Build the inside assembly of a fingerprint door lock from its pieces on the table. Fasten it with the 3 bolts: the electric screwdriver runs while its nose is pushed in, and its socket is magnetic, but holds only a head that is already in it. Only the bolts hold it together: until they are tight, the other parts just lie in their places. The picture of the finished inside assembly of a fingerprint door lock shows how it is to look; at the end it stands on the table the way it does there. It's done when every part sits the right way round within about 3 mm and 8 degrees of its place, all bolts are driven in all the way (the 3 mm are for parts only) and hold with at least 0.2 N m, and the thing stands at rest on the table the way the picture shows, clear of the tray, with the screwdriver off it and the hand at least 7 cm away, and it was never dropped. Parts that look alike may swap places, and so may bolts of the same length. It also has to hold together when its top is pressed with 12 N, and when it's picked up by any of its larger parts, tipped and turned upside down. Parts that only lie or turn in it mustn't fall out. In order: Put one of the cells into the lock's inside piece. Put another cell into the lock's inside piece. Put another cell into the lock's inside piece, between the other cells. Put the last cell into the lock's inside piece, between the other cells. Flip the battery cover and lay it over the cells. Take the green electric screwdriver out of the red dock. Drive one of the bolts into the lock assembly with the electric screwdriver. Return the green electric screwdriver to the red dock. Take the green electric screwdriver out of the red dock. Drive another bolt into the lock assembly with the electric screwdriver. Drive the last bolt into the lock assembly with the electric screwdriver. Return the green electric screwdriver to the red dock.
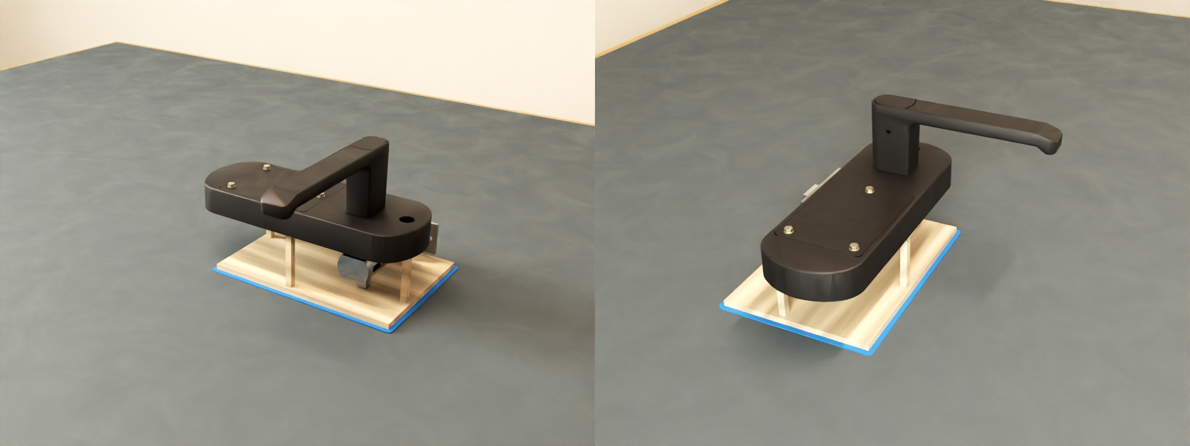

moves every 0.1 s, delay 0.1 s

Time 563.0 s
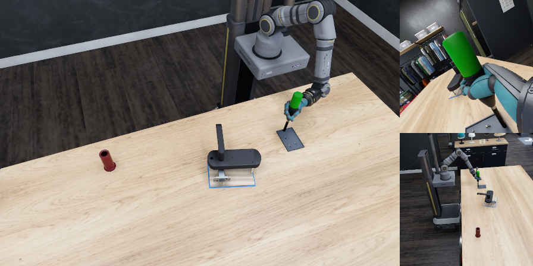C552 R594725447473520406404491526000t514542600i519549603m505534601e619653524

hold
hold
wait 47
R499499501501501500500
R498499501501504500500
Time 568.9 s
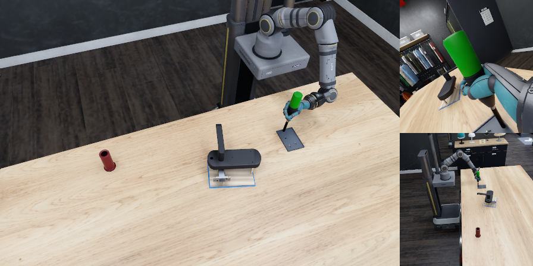C552 R591725447454520414411490545000t514542600i519549603m505534601e620657521

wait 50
R499499500500502500500
R499498501500505500500
R498498501501508501500
R497499502501511501500
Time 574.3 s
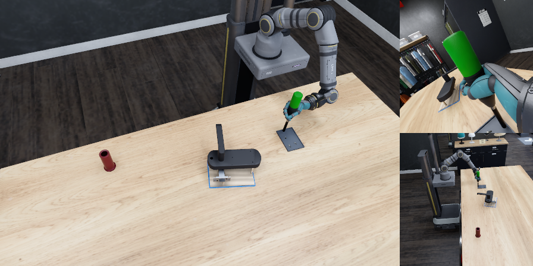C552 R591725447451519415413490548000t514542600i519549603m505534601e620658520

R496499501501512501500
R496499501501511500500
R497499501501508500500
hold
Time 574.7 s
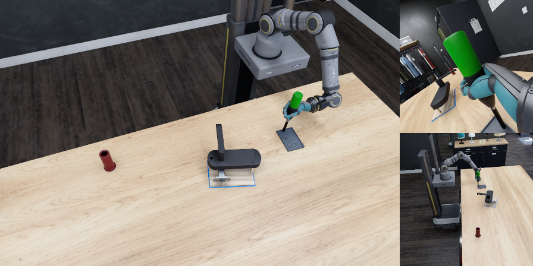C552 R590725448440519422420489559000t514542600i519549603m505534601e620662518

hold
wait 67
R499497500500500499500
R499495500
R499491501499501498500
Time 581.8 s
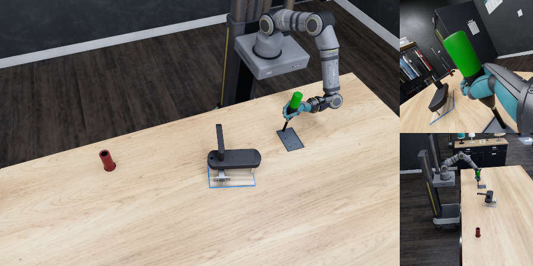C552 R590725448438519424422490561000t514542600i519549603m505534601e620663517

R498489501498503496500
R497488501496507491500
R495490501495511486500
R495493502494515481500
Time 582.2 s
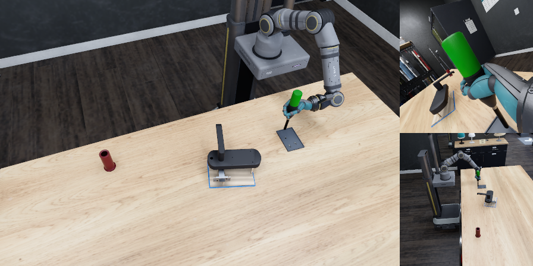C552 R589722448436519425423495564000t514542600i519549603m505534601e619660518

R494497503493517478500
R494500503492519477500
R493502503492519477500
R493504504493520476500
